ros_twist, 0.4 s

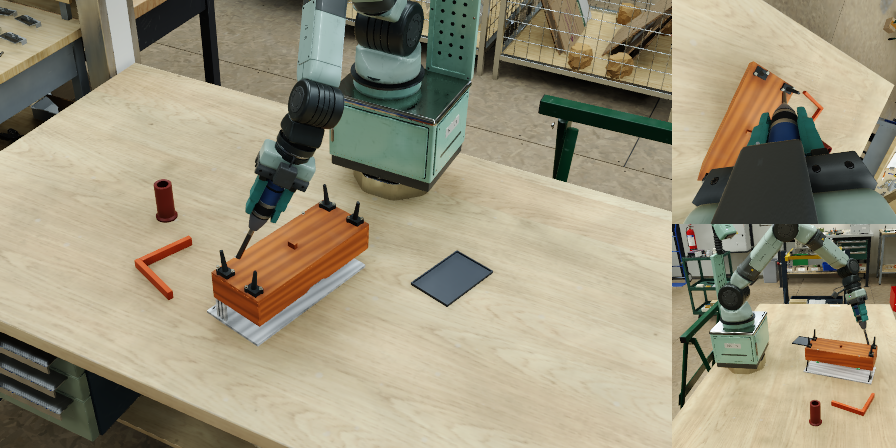R 555 -8 261, 29 -33 -90, 44 -79 43, 37. Camera 1664 733 1239, -70 -38 -61, -47 88 0

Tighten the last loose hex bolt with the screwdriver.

twist: {linear: {x: 0.054, y: -0.069, z: 0.089}, angular: {x: 0.41, y: 0.36, z: 0.02}}
gripper: {position: 0.027}
